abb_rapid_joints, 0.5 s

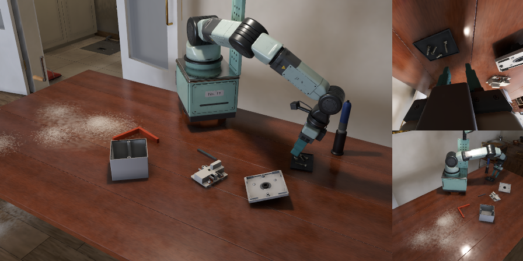R joints -94 75 44 66 -48 80 2, -211 459 89, 25 -28 -93, 65 76 -6, 38. Camera 419 1519 820, -21 -85 -49, -97 24 1
MoveAbsJ [-94.3,75.0,44.4,66.4,-48.1,79.6,1.6], vmax, fine, tool0;
g_MoveTo 37.7;

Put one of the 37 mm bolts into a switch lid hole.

MoveAbsJ [-102.2,81.8,44.3,53.2,-47.3,86.0,10.0], vmax, fine, tool0;
